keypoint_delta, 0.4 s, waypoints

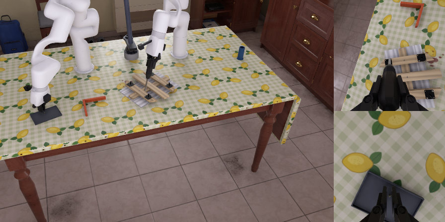R -651 1157 1363, -21 97 10, 48 1 88, 10. L -61 977 1543, -24 91 -35, -57 16 81, 31. Camera 1961, 2 65 76, 100 -3 0

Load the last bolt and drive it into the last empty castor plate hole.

R494499493508503523534501512 L500499500518495476483505526
